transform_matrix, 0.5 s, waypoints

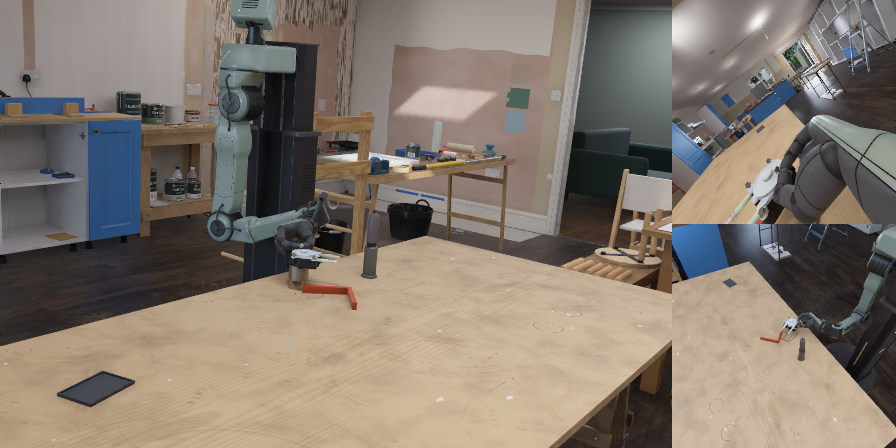R 232 417 93, 48 83 -28, 87 -50 0, 0, tips 22 47 128, 25 64 131, 9 54 76, -14 52 67. Base. Camera 1710 1706 615, -76 -61 -22, -63 77 7
matrix: 0.137 0.867 0.479 0.232 0.245 -0.499 0.831 0.417 0.960 0.004 -0.281 0.093; gripper: 0.000; thumb: 0.022 0.047 0.128; index: 0.025 0.064 0.131; middle: 0.009 0.054 0.076; ring: -0.014 0.052 0.067
base: 0.000 0.000 0.000

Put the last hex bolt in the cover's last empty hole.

matrix: 0.137 0.867 0.480 0.232 0.245 -0.499 0.831 0.417 0.960 0.004 -0.281 0.089; thumb: 0.023 0.053 0.125; index: 0.026 0.058 0.128; middle: 0.009 0.053 0.076; ring: -0.014 0.052 0.068
